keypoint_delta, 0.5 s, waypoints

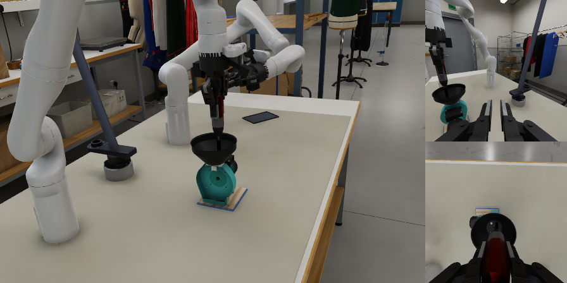R -6 298 921, 0 100 0, -40 0 -92, 30. L 38 315 1231, -82 12 -56, -57 0 82, 14. Camera 605, -2 39 92, 100 6 0

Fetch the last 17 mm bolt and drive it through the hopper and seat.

R500509499488501474512501529 L500500500500500500500500500
